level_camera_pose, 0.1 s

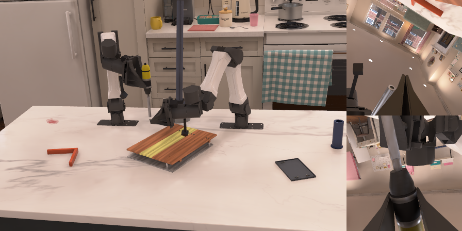R -138 563 1701, 86 17 -48, 49 -1 87, 32. L -122 715 1691, -99 7 15, -12 31 -94, 1. Camera 1634, -2 38 93, 100 6 0
R465641675586517452549499587032 L469679673401507515488531406001

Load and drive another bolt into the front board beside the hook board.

R465641675586517452549499587027 L469678674401507515489540409000
